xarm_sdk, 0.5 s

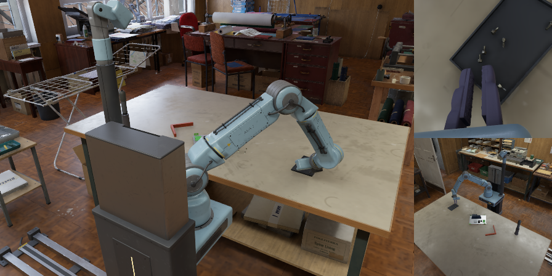R 561 -261 797, 52 55 -66, 73 -69 0, 11. Base. Camera -696 -570 1543, 75 49 -44, 54 -84 -2
arm.set_servo_cartesian([561.1, -261.1, 797.5, -179.7, -49.0, 46.3])
arm.set_gripper_position(134)
base.move(0.0, 0.0, 0.0)

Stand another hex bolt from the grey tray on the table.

arm.set_servo_cartesian([561.6, -260.7, 795.4, -179.6, -50.1, 42.5])
